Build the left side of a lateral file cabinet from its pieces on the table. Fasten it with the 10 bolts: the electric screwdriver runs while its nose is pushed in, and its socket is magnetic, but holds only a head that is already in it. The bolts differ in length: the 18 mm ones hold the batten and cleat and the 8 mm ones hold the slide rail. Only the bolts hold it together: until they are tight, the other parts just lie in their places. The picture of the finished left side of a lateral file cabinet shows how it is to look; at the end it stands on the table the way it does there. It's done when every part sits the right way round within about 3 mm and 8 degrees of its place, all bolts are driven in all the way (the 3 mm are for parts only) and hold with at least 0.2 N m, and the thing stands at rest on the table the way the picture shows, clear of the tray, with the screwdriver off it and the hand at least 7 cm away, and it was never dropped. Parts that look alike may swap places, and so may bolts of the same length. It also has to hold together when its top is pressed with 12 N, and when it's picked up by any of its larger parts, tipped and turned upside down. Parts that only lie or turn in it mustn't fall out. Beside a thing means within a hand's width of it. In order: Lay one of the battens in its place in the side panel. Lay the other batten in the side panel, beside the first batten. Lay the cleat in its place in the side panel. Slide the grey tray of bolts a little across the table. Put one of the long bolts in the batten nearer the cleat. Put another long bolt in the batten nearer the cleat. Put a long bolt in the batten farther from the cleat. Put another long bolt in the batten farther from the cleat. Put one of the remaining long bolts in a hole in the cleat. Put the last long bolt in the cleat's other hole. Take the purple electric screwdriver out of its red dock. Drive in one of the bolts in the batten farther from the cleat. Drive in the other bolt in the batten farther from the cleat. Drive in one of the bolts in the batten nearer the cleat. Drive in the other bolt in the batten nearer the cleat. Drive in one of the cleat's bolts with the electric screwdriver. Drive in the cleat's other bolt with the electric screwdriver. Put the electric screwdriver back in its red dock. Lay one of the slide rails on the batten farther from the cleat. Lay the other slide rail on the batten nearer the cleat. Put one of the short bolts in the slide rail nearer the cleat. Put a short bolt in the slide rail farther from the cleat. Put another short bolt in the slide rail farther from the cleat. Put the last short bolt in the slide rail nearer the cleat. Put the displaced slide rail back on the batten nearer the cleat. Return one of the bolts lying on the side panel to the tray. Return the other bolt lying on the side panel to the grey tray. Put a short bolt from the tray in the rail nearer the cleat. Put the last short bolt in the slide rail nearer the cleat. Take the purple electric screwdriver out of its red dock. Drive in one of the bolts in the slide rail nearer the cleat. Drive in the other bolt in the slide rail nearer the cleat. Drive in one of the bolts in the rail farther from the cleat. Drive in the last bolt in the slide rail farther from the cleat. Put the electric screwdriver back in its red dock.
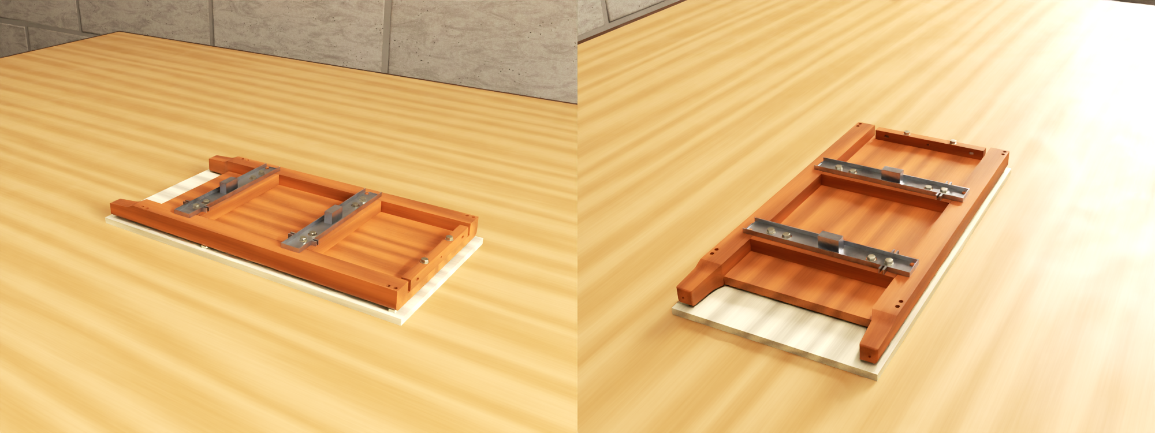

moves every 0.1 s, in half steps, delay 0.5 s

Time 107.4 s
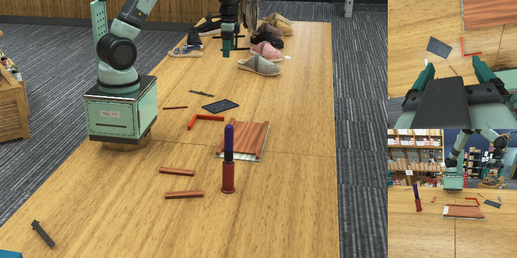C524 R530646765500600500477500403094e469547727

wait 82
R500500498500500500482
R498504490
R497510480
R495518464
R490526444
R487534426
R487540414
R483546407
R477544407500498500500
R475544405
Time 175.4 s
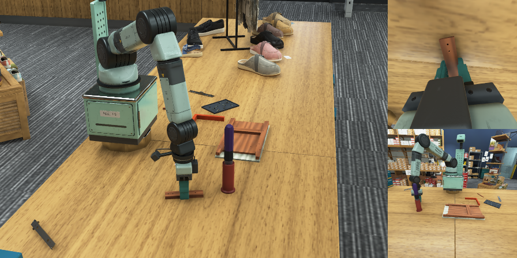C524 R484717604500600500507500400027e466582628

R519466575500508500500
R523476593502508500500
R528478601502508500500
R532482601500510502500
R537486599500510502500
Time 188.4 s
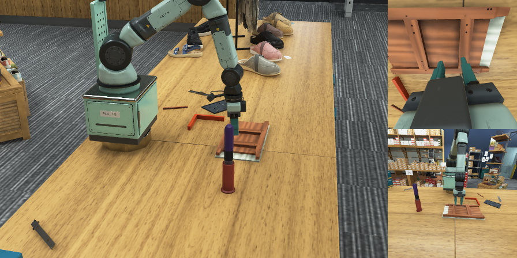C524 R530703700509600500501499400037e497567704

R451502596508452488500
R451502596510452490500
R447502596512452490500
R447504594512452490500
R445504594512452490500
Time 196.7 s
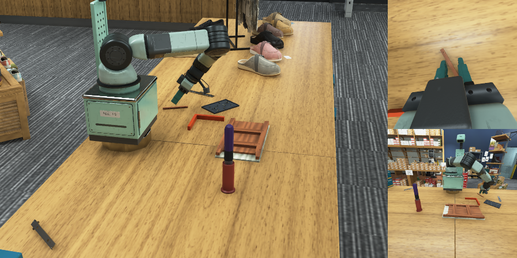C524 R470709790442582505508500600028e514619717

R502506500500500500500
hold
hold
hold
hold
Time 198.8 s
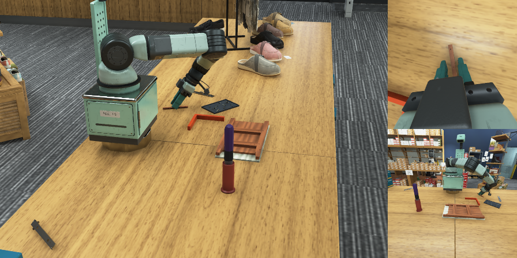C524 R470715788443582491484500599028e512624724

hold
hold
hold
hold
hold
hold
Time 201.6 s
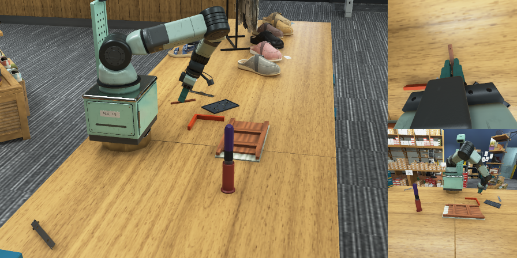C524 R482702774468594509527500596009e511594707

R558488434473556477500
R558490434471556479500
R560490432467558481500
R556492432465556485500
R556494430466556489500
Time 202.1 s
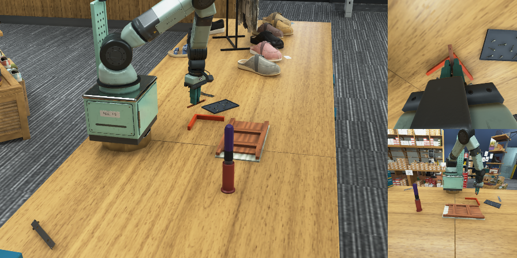C524 R497698756499600500573500569009e497569714

R558494430464556493500e524532501
R558494432464554497500
R560494428464556501500
R558496430464554505500
R557498426464556509500
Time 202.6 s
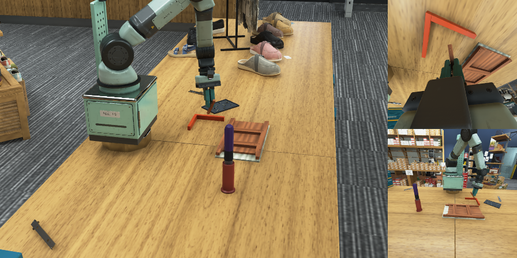C524 R513695737507595468598500522009e495568719

R555498426466556511500
R552500428468554513500
R550504430471552517500
R540514445476540515500
R531522457482530513500
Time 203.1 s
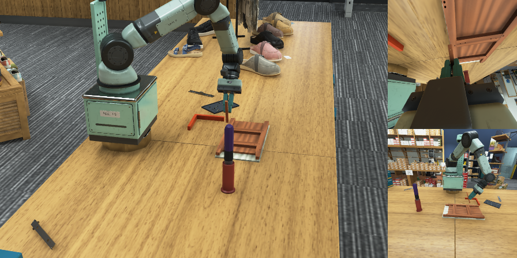C524 R530694718480578441595501469009e505584718

R517522477490516506500
R506518492
R502512500500500500500
hold
R500502500
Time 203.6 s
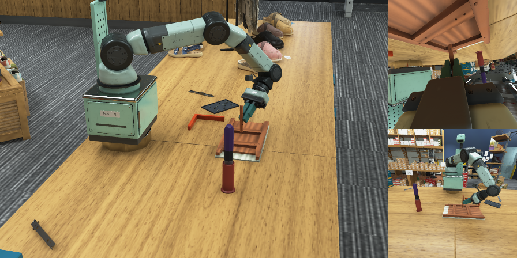C524 R542696702445559441573500432009e514612714

hold
hold
hold
hold
hold
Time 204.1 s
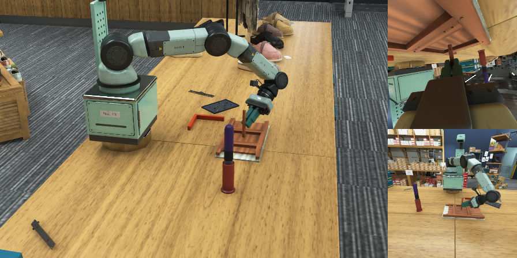C524 R542699701443557441571500430009e514617714

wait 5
R500502500
R500506500
R500506500
R498506500
R498506500
R500508500
R500508500
R500506500
R500500500
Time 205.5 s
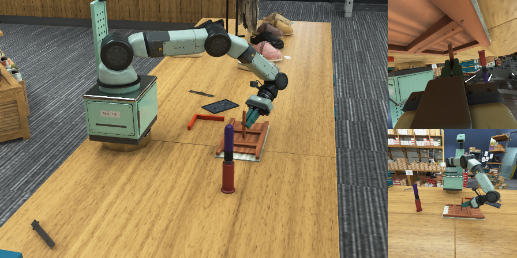C524 R542700701443557441571500430009e514617714

hold
hold
hold
hold
hold
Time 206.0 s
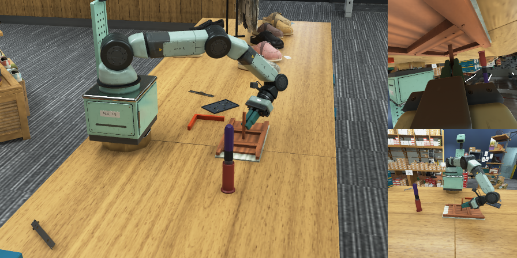C524 R542701701443557441571500430009e514619715

R498500500500500500528
hold
hold
hold
hold
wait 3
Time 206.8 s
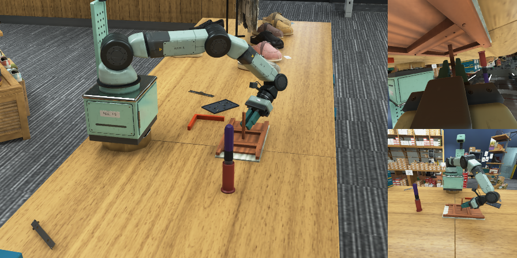C524 R542701701443557441571500430032e514618714

hold
hold
hold
hold
R500500500502498498500
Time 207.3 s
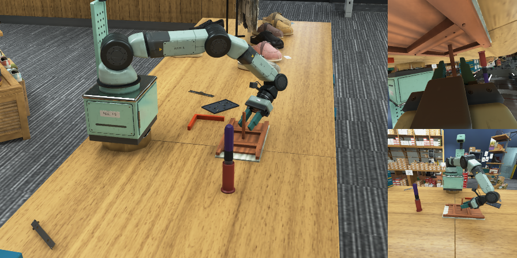C524 R542701701443557441571500430037e514618714

R500498500506494496500
R500494498514486490500
R500490500519478483500
R500488500529470477500
R500486500539464473500
R498488500543462474500
R498490500547458476500
R498494500549458482500
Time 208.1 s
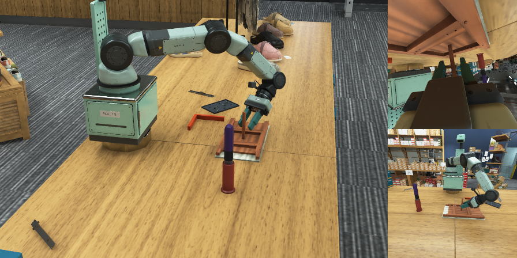C524 R542700701451564442576500435037e513606712

R498496500552458486500
R500498498554458490500
R500500496554458492500
R500502496554458498500
R500502498554458502500
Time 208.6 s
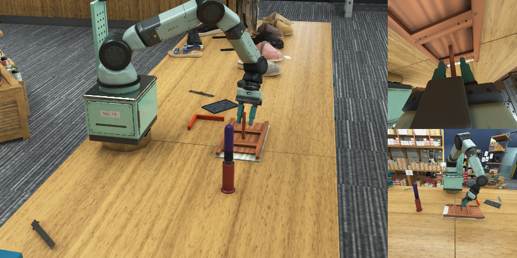C524 R542697701486591461594500467037e504578697

R502500496554458506500e469588343
R502502496552458510500
R504504496553458514500
R504504498553458520500
R504508498549458524500
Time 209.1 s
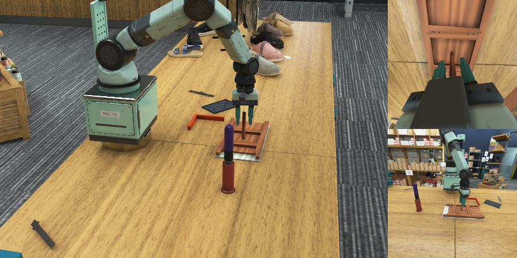C524 R541697700498600507600501507037e496579663

R504510498545458526500
R504512498539464527500
R504512498531468525500
R502510498521476519500
R500506500512486514500
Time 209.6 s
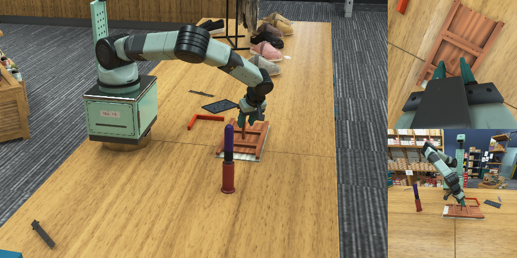C524 R542697699474584548589501546037e494611641

R498502502506494508500
R498502502502496504500
hold
hold
hold
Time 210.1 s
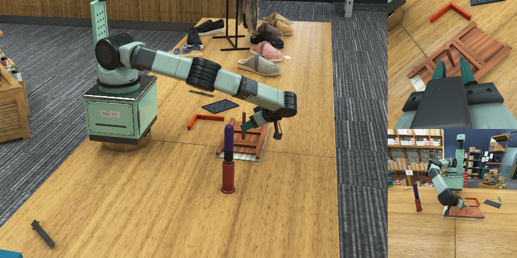C524 R544700698444560557572500570037e503632653

hold
hold
hold
hold
hold
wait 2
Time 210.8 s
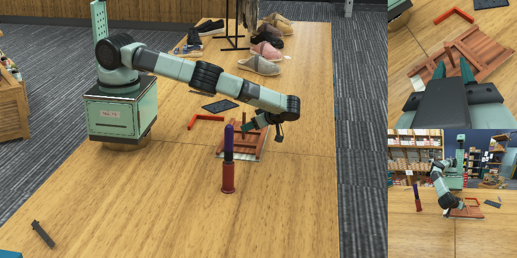C524 R543700698441558557570501571037e504633655

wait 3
R498502502
R496504504
R496504502
R496504500
hold
hold
R500500502502500500463
hold
R500500500
hold
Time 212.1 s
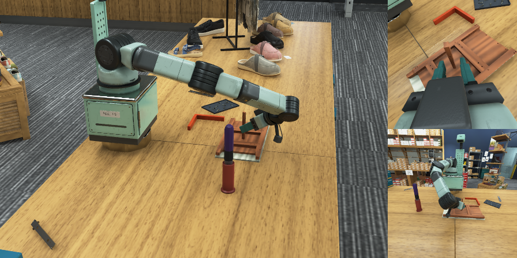C524 R542701698441558557570501571037e503633654

hold
hold
hold
hold
hold
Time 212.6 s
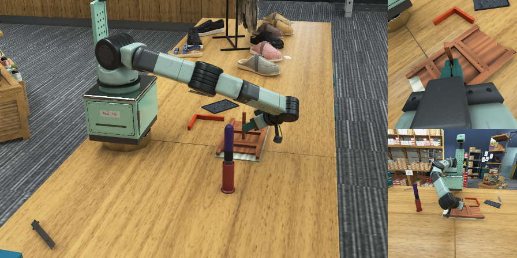C524 R542701699441557558570500571007e503634654

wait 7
R500494500
R500486500
R502474504496500498500
R504460510492498492500
R509460522483492481500
R513474538471484467500
R516488551463480457500e507410520
R518496553462480453500
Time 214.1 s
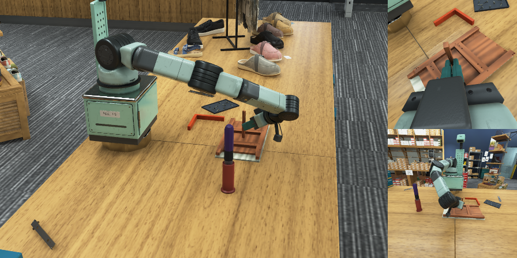C524 R543698699442558557570501571007e503631653

R520502555464480449500
R520506555464480447500
R518508557466480445500
R518510555468480445500
R518512555472480445500e505434590
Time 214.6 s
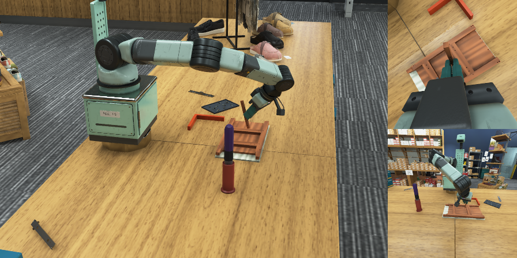C524 R546692710459586530559500581007e504609656

R516516559474478443500
R514520556476480443500e504460616
R512524556478480443500
R512530548484482451500
R509538538489488464500
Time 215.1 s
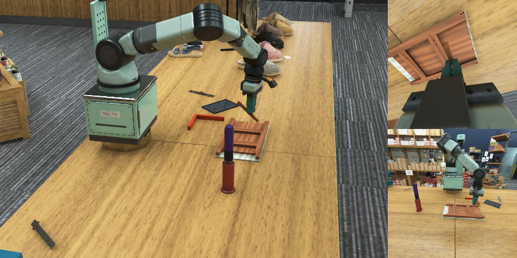C524 R551695725506600497542500591007e506587677

R507538524493492476500
R504528510
R502516500
hold
hold
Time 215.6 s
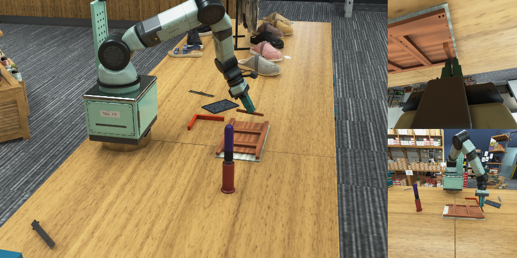C524 R553702739551585486526500596007e508586703

hold
hold
R500502500
hold
R500500500
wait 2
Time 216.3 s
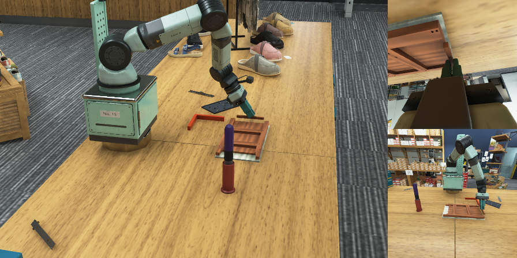C524 R554706740556582486525500597007e510590705

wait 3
R500500498
R498502494
R498504492
R498506490502502500500e504506486
R498506492
R498508496
R498512500
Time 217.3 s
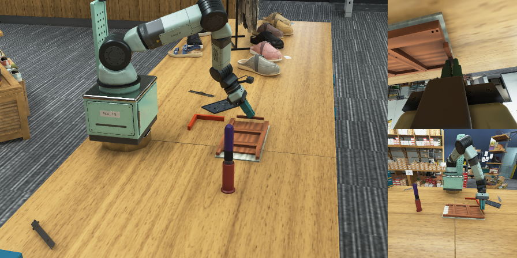C524 R554707740556582486525500597007e510590705

R498510500
R500508500
hold
R502504500
hold
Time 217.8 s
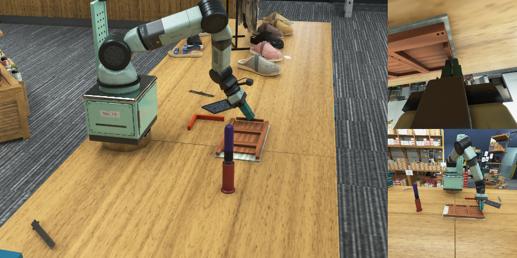C524 R553709738555582486526499597007e511592703

R500502500
R500500500
hold
hold
hold
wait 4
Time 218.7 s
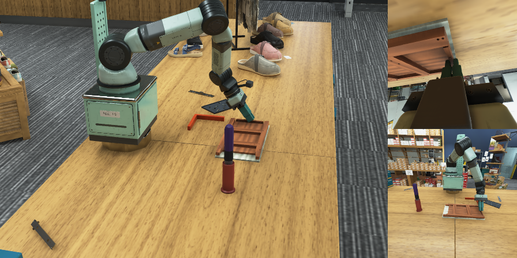C524 R553710738555582486526499597007e511593703

hold
hold
hold
hold
R500500500500500500514
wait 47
R500498500
R500490500
R500482502500502500500
R496472508500512502500
R491466518500524502540
R483474533500540504540
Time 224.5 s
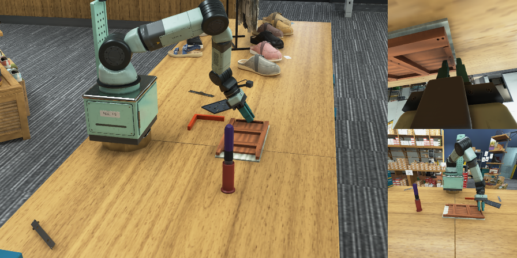C524 R553710738555582486526499597021e511593703

R478486545502556504540
R474494551502562504540e502530558
R470496555502564506539
R470498555504564506500
R470498557504566504500
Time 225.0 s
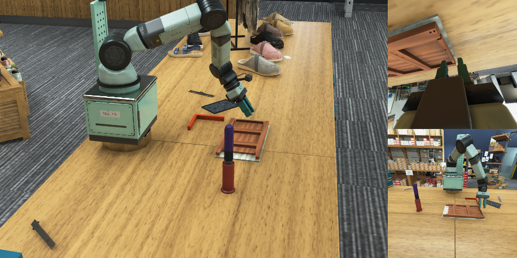C524 R551703742551583477543499590041e509589709

R472498555504564502500e498544548
R470498557504564502500
R470500557506564502500
R470500559506564500500
R470500559504566500500
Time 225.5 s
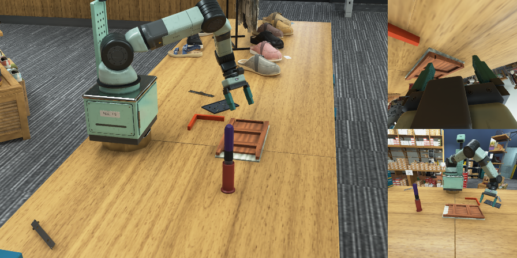C524 R543702757526586456587500550094e509598725

R470498559506564500500
R472498561506564498500e491538528
R474498561504562498500
R474500561504560498500
R476500557506558498500
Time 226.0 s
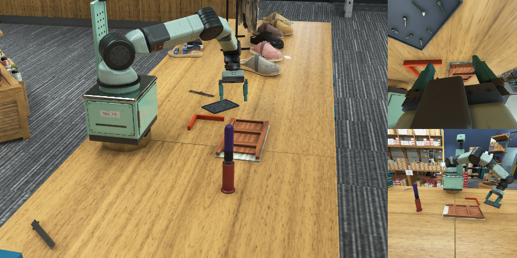C524 R535701773496588453600500490094e506609737

R480500549504550498500
R485498541504540498500
R491500526502524498500
R494500514502514498500
R496500506500506500500
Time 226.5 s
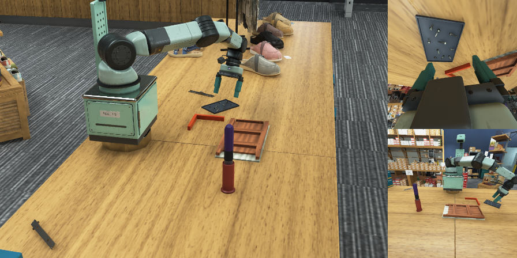C524 R527701789473591467577500436094e503617744

R500500502500502500500
hold
hold
hold
hold
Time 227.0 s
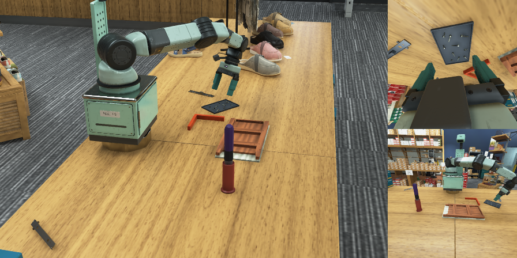C524 R525701796468591475561500421094e502619746

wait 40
R500500500500500500460
R504504496502500496460
R508508490506500492460
R515516481512502486460
R521524473517502477460
R529532463523500469462e527450423
R531534461525500467500
R525536465523500471500
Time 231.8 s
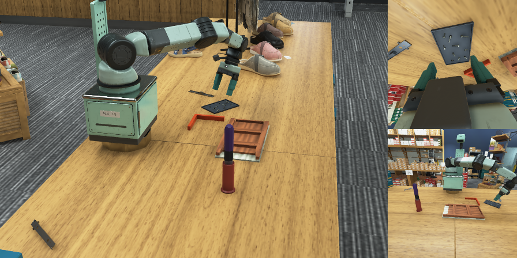C524 R525701795470592476561499421071e504617744

R517532477517500479500
R510524488
R504516496
R500508500
R498504500
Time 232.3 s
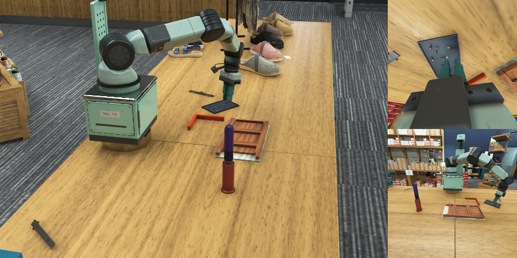C524 R532709787493600494560499420012e510605727

hold
hold
hold
hold
hold
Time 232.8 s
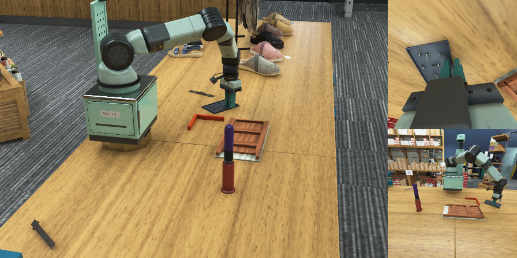C524 R534714784500600500560500420012e510605725

R502502500
R502504500
R500506500
R500506500
R500506500
R500506500
R500506500
R500506498
